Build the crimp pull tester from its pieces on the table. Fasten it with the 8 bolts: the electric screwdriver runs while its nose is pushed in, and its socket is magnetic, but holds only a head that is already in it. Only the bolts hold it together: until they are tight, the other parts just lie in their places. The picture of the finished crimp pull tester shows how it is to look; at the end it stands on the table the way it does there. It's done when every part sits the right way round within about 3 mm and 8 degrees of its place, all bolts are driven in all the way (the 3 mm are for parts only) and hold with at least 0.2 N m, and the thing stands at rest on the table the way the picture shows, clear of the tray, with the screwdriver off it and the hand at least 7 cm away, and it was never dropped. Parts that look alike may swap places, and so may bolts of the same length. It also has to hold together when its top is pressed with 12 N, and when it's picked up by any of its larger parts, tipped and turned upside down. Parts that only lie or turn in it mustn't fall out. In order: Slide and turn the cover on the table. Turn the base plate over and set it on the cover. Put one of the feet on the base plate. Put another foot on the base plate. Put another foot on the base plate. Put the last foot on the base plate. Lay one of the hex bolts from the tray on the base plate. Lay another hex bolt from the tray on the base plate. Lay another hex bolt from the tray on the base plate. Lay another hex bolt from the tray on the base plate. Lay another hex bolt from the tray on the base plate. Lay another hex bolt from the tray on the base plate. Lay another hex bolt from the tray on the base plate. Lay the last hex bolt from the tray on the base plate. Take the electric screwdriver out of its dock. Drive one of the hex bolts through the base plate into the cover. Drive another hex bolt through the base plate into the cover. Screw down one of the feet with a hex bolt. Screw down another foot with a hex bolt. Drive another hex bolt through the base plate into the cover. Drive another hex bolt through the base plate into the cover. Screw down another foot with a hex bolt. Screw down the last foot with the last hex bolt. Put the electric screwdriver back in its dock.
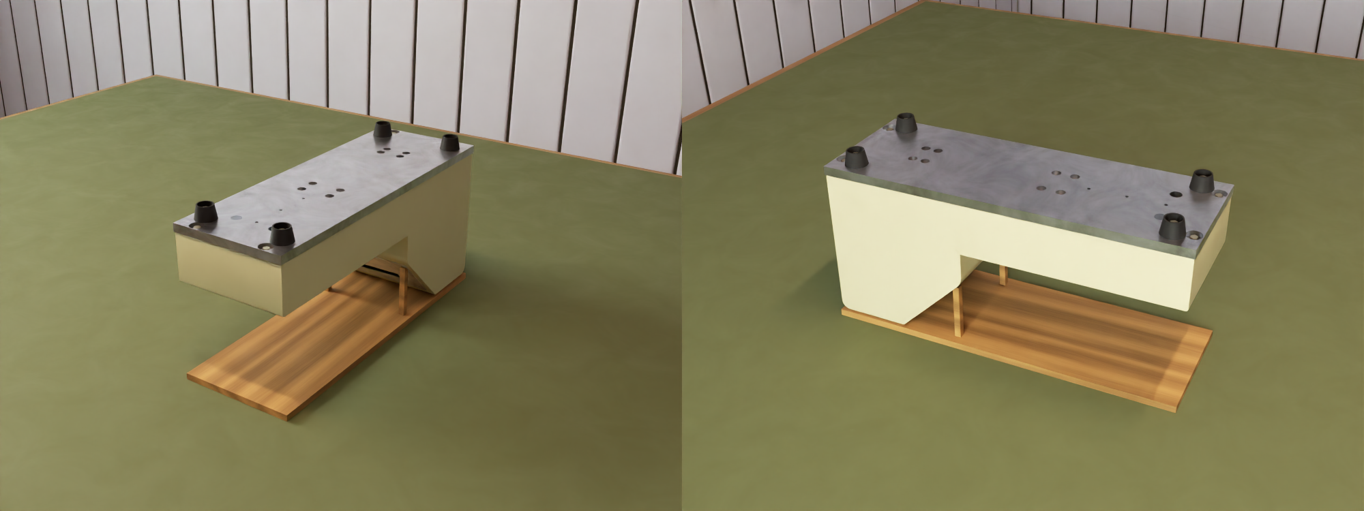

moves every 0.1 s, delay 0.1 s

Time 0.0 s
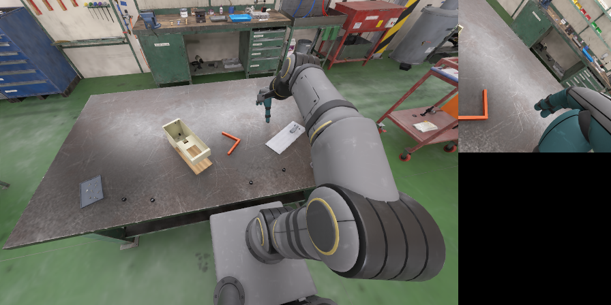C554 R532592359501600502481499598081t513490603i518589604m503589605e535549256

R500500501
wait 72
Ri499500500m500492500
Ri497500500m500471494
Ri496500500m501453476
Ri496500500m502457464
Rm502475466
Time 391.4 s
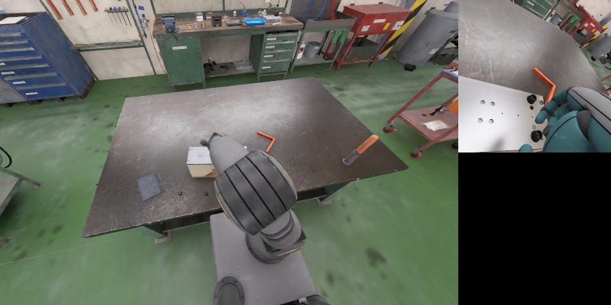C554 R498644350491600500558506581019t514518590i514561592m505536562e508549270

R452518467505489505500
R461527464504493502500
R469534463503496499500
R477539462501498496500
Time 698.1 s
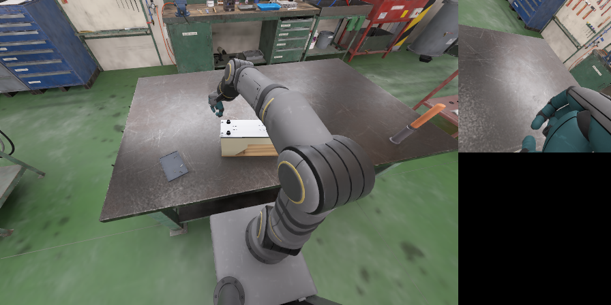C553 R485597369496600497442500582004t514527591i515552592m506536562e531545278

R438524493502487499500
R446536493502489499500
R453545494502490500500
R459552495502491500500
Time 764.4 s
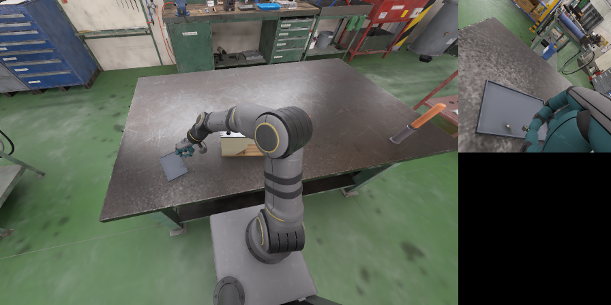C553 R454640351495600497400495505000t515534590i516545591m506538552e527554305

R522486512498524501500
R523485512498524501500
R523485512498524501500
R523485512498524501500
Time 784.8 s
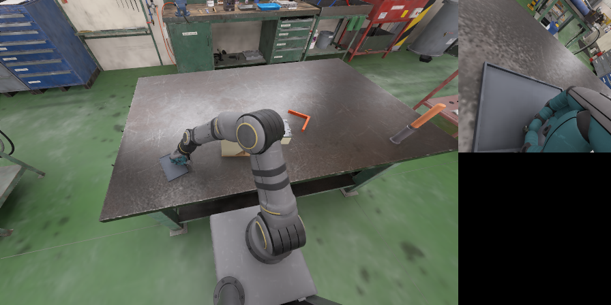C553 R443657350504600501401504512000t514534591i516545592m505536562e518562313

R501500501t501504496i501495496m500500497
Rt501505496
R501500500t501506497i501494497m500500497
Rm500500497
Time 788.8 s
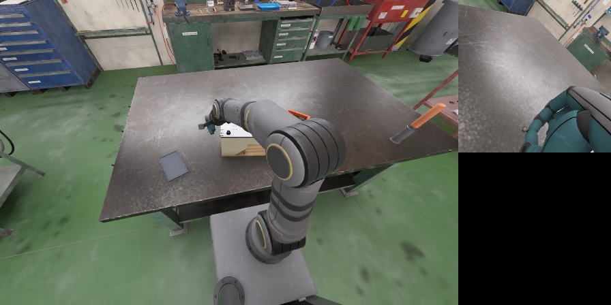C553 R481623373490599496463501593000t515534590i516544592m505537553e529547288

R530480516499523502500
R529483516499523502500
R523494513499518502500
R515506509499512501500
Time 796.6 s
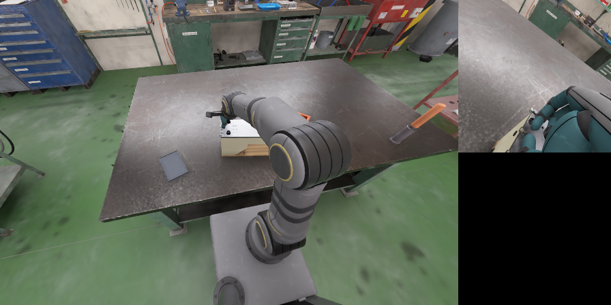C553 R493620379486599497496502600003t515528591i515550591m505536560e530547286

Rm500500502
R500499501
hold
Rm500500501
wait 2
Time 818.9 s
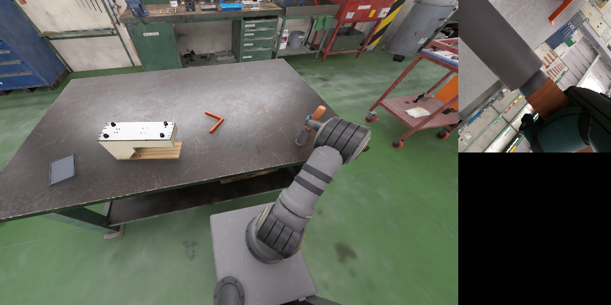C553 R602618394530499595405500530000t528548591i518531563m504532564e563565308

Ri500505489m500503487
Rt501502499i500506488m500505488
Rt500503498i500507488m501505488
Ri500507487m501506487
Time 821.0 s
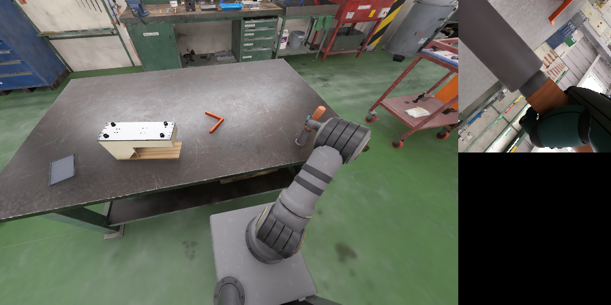C553 R602618395530499595405500530000t529554586i517530560m504530560e563564308

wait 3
Ri501508484
hold
hold
Rt498506497
hold
hold
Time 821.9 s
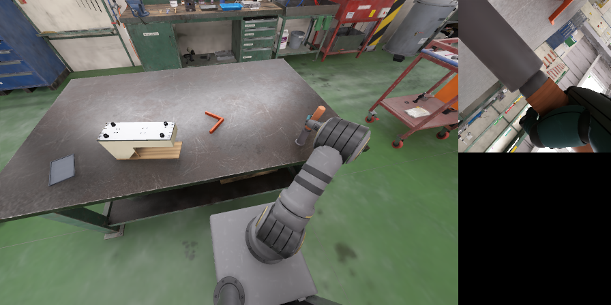C553 R602618395530500595405500530000t529555585i516530560m505529560e563564308

Rt498506496
hold
hold
Rt498506495m501509483
hold
hold
Rt498506496
hold
hold
Rm500509483
hold
hold
Rt498506497
hold
hold
hold
Ri501508484
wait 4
Rt498506495
hold
Ri501507483
hold
Rt499506496m501509483
R501498499
R501487499
R501474498
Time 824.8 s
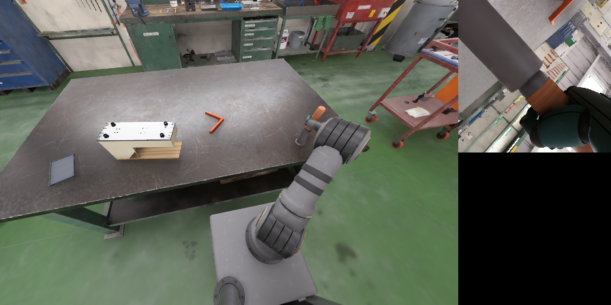C553 R602618395530500595405500530000t529555585i516530560m505529560e563564308

R501458499
R501451500
R500448500t498506497
R500449499
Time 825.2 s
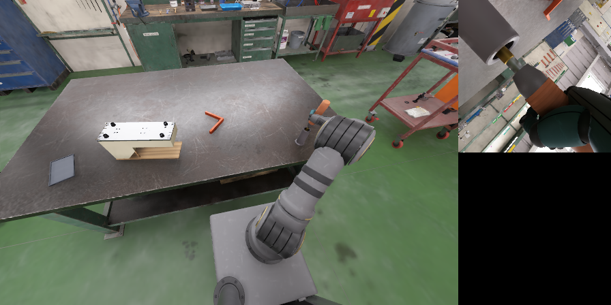C553 R602608394530499595405500530000t529555585i516529559m505529559e560560304

R499456499i502508484
R499464499
R499477500
hold
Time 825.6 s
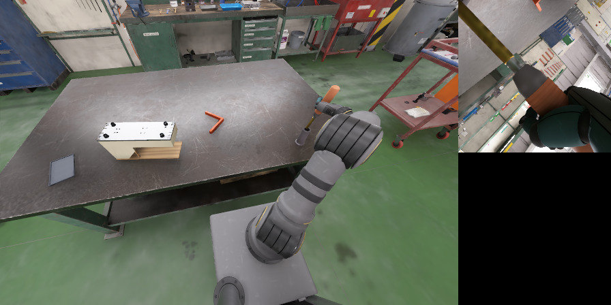C553 R602592394530499595405500530000t530554586i517529560m505529559e556554299

hold
Rm501510484
Rt497507495i501508485
Rm501510485
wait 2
Rm500510485
hold
Rt498506496
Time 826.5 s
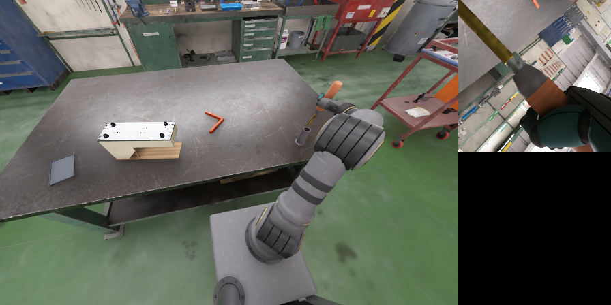C553 R602590394530498595405500530000t529555585i516529560m505529559e555554298

hold
hold
Rt499506496
hold
hold
hold
Rm501510486
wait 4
Ri502509486
hold
hold
hold
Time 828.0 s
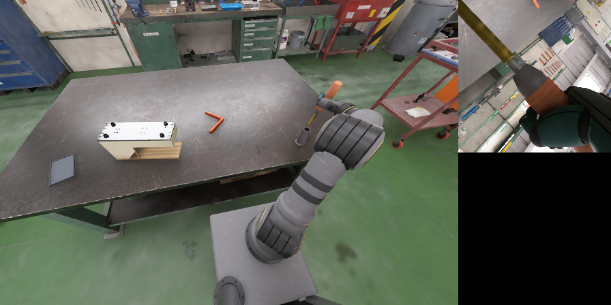C553 R602590394530498595405500530000t530555585i517530560m505529560e555554298

hold
hold
Rm500510486
Rt499506496
hold
Ri501508485
hold
hold
hold
hold
hold
Rt498506497
hold
hold
Rm500509485
hold
hold
hold
hold
Rt498506496
hold
hold
hold
hold
Ri501509486
hold
hold
Rm501509485
Rt498505495
hold
hold
hold
hold
Rt499505498
hold
Rt499504498
Rt499504498
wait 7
Rt498504498
hold
hold
R500498500
R500494500e498495502
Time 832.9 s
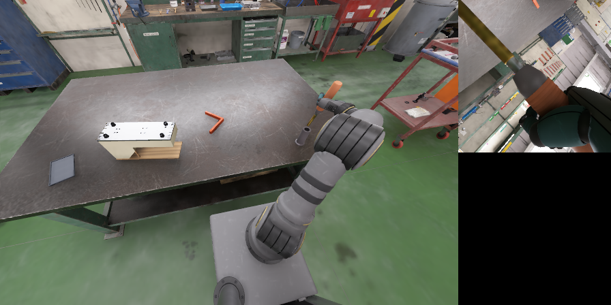C553 R602590394530498595405500530000t530555586i516530560m505529560e555554298

R500488500e498489502
R499480500e498480501
R499474500e499473500
R499467500e500466500
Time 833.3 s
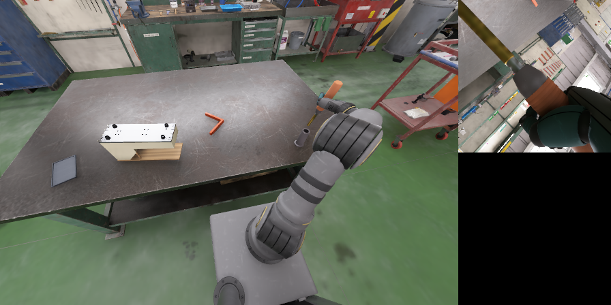C554 R600590393528498596404500528000t530555586i516530560m505529560e555555297

R500461500e500461500
R500457501e500456501
R500454500e501451501
R499454500i502508485e501447502
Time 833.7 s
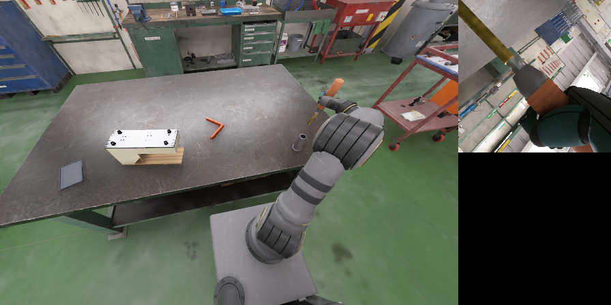C553 R598585393528498596404500528000t530555586i516530560m505529560e553553297

R500454500e503444504
R500456501e504442506
R500460501e505442507
R500466501e505444508
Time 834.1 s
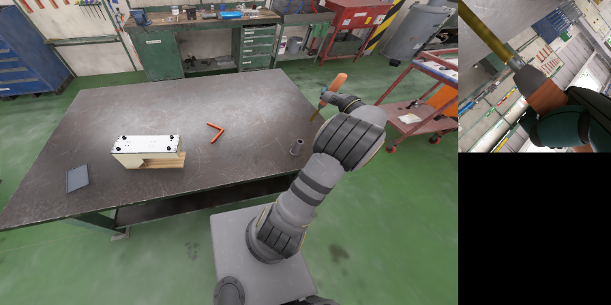C553 R600581394528499596404500528000t530555586i517530560m505529560e553552296

R500472500t499505497e506449509
R500480500e506455509
R500488500e506464509
Re505474508
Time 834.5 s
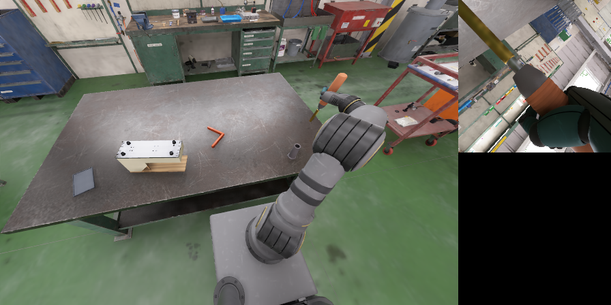C554 R601585392529498596404500529000t530555586i517529560m505529559e554553295

hold
hold
hold
hold
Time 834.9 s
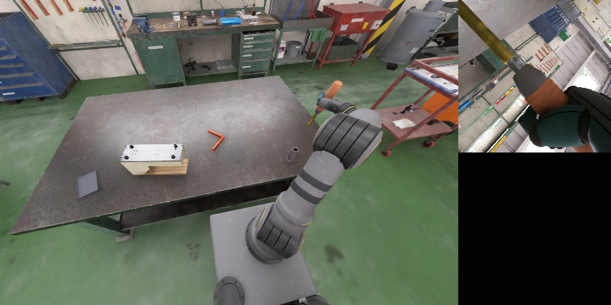C553 R601589391528498596404500528000t530555586i517529560m505529559e556554296

hold
Rm500509485
Ri501509486 B508501500
B522503500
Rt498506497 B538505500
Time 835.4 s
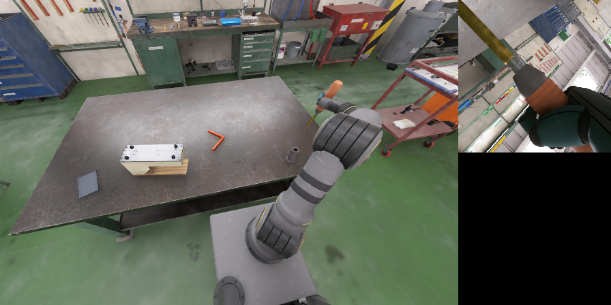C554 R603590394528498596404500528000t530555586i517530560m504529559e557555300

B550506501
B556507501
B554507501
B547506500
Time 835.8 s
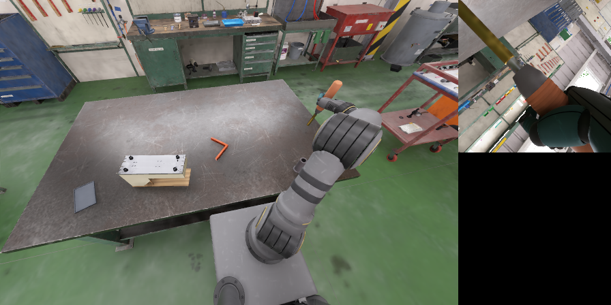C554 R598591397529499596404500529000t530555586i516530560m504529559e553555299

B534504500
B518502500
hold
hold
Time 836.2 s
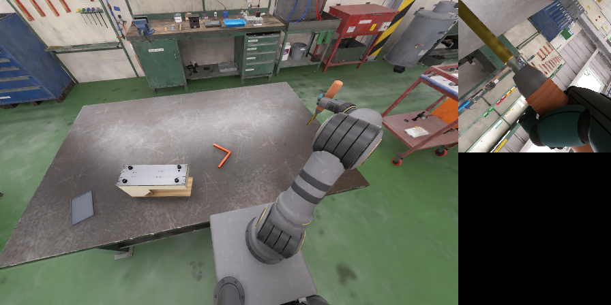C554 R600591394528499596404500528000t530555586i516530560m504529559e555556297

hold
hold
hold
hold
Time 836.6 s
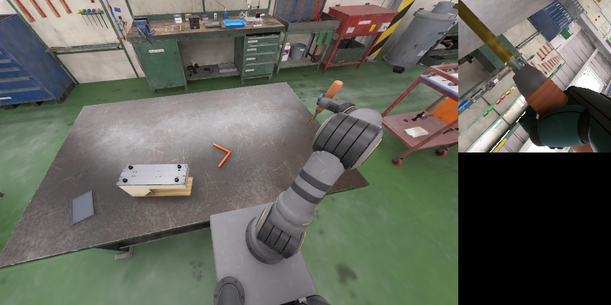C553 R600590395528499596404500528000t530555586i516530560m504529559e555555299

hold
hold
hold
Rt498505496
hold
hold
hold
Rt498505497
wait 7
R498500501
R485504506498495497500t498504498
R457514514496486491500
R419526522493472482500
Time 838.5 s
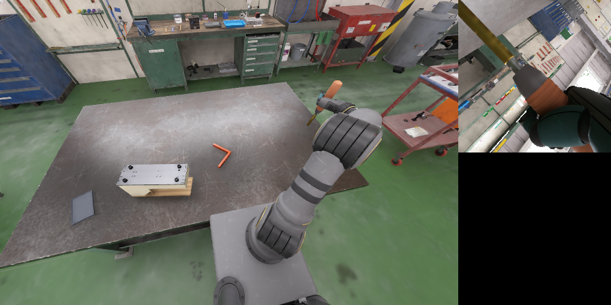C553 R599590395527499596404501527000t530555585i516530560m504529559e555555299

R383538523493458472500
R356546514495445462500m501510485
R340552497502434454500
R335554476512425451500
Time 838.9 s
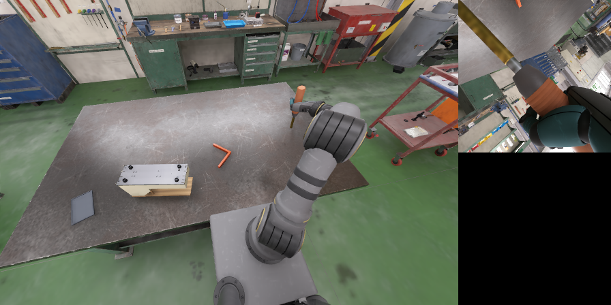C553 R559603402480503598408534480000t530555586i516530560m505529559e548556305

R347552457521422455500
R373545448525427465500
R406535448523439477500
R438524459517455486500
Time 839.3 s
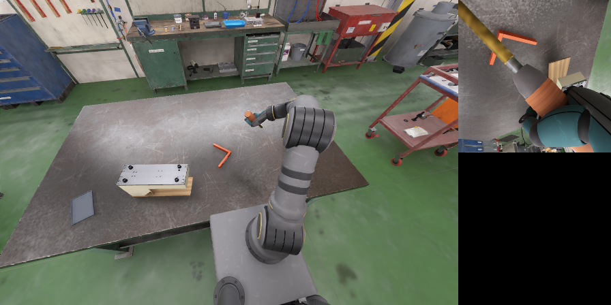C553 R509620388417511554472576441000t530555586i516530560m505529559e538557308

R466513474510473493500
R485505487
hold
R499499499500498499500t499504497
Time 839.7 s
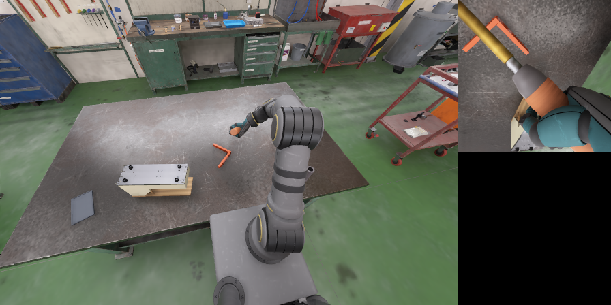C553 R497625378405513528496584446000t530555586i516530560m505529559e535557309

R500499500m500510486
hold
R500499500500500499500
R496501496500497498500
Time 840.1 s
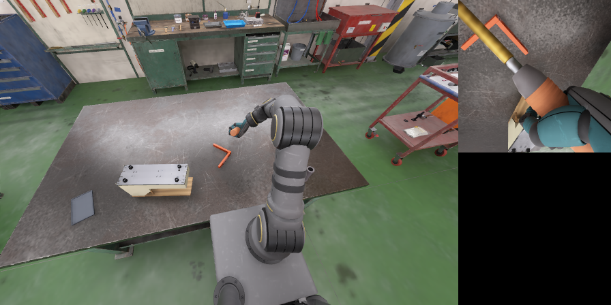C553 R497625378405514526497584446000t530555585i516530560m505529559e535557309

R484506485501486496500
R467515467503468493500
R452524446506447490500
R445530428511428488500
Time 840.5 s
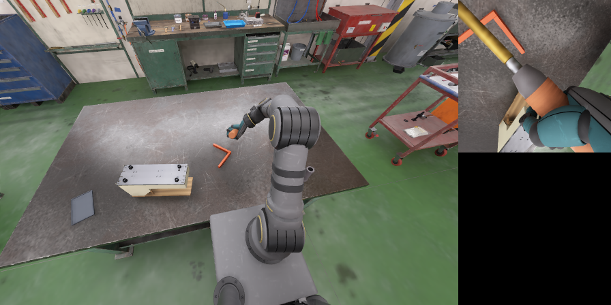C553 R490628371402518507512585449000t530555585i516530560m505529559e531558311

R449532415515413489500m500510486
R460531412519404492500
R473527418520401497500
R485521433519407502500e463496480
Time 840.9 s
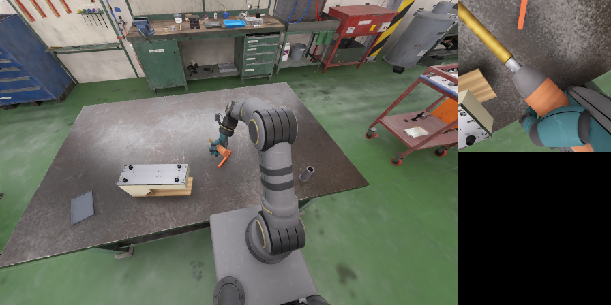C553 R476639341437534430550587497000t530555585i516530560m505529559e519560311

R493514451515421505500
R497507469510443505500
R499503484505467503500m500510487
hold
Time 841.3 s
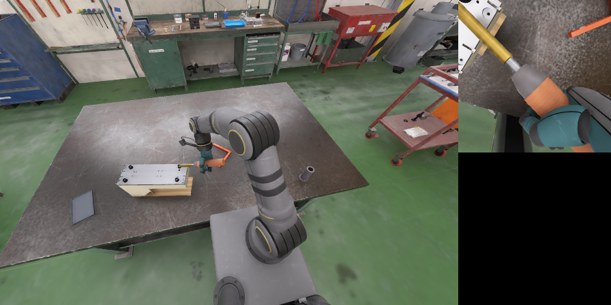C553 R476644326503545411529585544000t530555585i516530560m505529559e513559306

R501500498501495500500t498504498
hold
Ri502508486
R501499501501500501500
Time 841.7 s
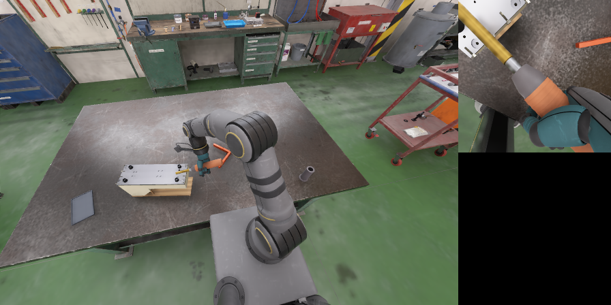C553 R476645324514547413522585549000t530555585i516530560m505529559e512558305

hold
hold
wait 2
Rm500511488
hold
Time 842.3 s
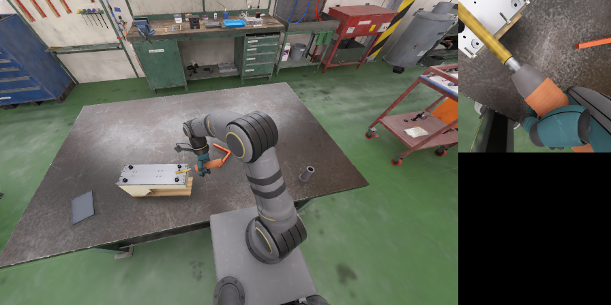C553 R476645324514547413521585549000t530555585i517530560m505529559e512558305

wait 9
Ri502508485
hold
hold
hold
hold
Rt499504498
hold
hold
hold
hold
hold
hold
Ri501508485
hold
hold
hold
R503500498501501501500
R512506494501502503500
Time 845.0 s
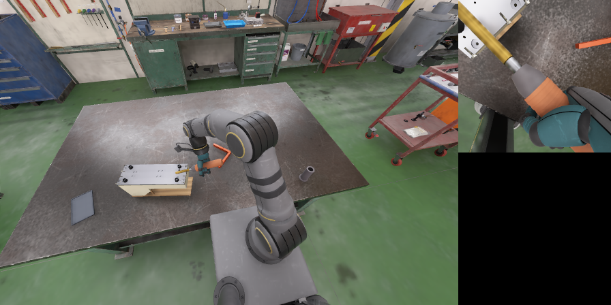C553 R476645324513547413521585549000t530555586i516530560m505529559e512558305

R520511489501503504500
R522516489501503504500
R517516491501502504500
R510511495
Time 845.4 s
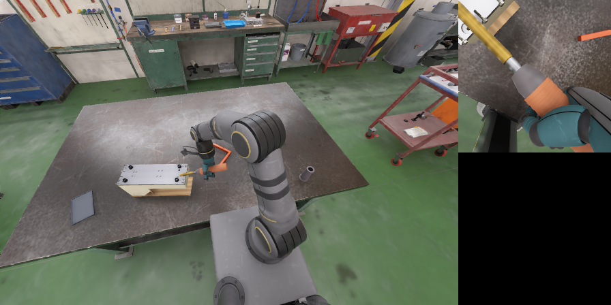C553 R482649321509548413519585549000t530555586i516530560m505529559e515556303

hold
hold
Rt498504497
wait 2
R501500501
R501501501
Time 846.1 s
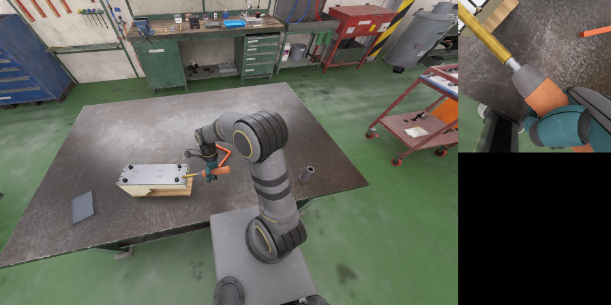C553 R483651320508548413519585549000t530555585i516530560m505529559e515556303

R501502501
R501502500i502508485
R501502500
R501502500
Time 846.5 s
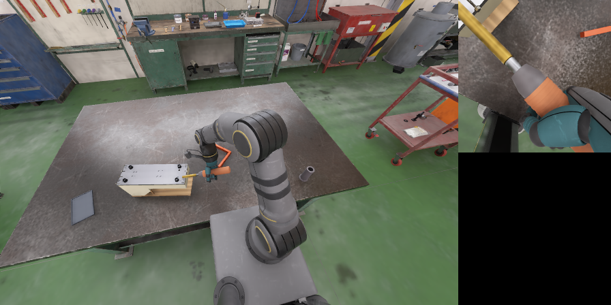C553 R483652320508548413519585549000t530555585i517530560m505529559e515556303

R500502500t498504498
R500502500
R500502500
R501502501t498503498
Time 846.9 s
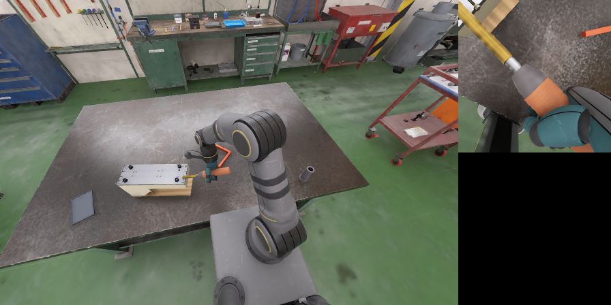C553 R483653320508548413519585549000t530555585i517530560m505529559e515556304

R501502501
R501502501m499510487
R501502500
R501502500
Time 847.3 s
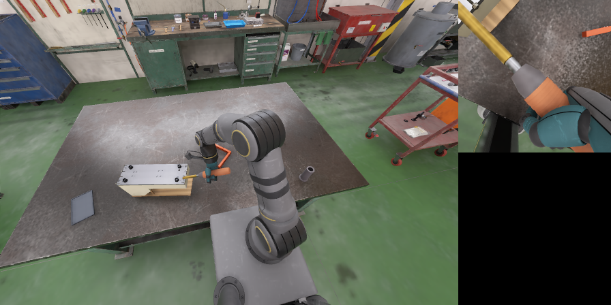C553 R483654320508548413519585549000t530555585i517530560m504529559e515557304

hold
R501501501
hold
Rt499504498m501510488
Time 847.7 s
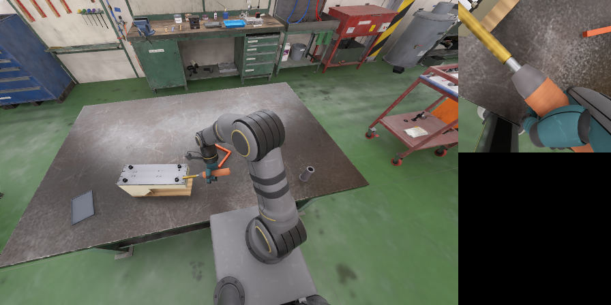C553 R483654320508548413518585549000t530555585i517530560m504529559e515557304

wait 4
Rm500510487
hold
R504497500
R509495500
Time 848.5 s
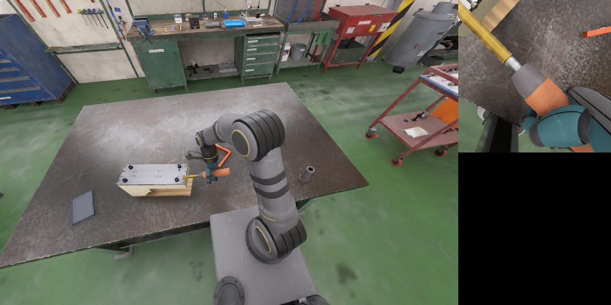C553 R483655320508548413518585549000t530555586i517530560m505529559e515557305

R510498499
R508503500
R504506500
hold
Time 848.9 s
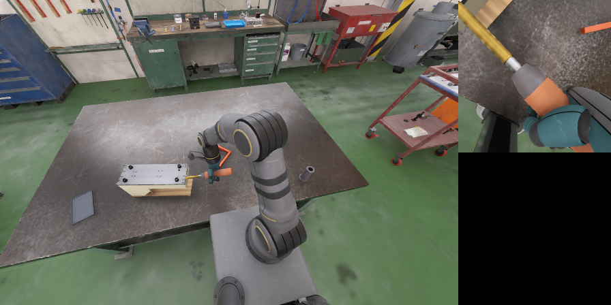C553 R485655320508548413518585549000t530555585i517530560m505529559e516556304

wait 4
Rt498505497
hold
hold
R500499501
R499499501
R498499501
